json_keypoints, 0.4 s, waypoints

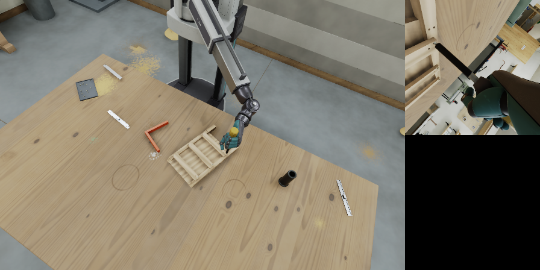R 655 504 145, 76 -64 -10, 63 76 -16, 0, tips 36 65 102, 19 31 73, 5 29 74, -9 26 68, -20 27 68. Base. Camera 1124 621 943, -50 -21 -84, -49 87 7
{"arm": {"points": [564.0, 581.2, 156.2, 648.9, 496.3, 146.2, 661.4, 511.6, 142.9], "thumb": [35.9, 65.4, 101.8], "index": [18.9, 31.5, 73.5], "middle": [5.3, 29.2, 74.3], "ring": [-8.5, 26.0, 68.3], "little": [-20.1, 27.4, 67.7]}, "base": [0.0, 0.0, 0.000]}

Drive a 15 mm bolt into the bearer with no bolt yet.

{"arm": {"points": [565.6, 579.8, 157.5, 650.4, 495.0, 146.8, 662.9, 510.3, 143.5], "thumb": [33.8, 66.6, 100.7], "index": [20.4, 30.5, 67.6], "ring": [-8.5, 27.0, 59.3], "little": [-17.7, 27.6, 53.7]}}
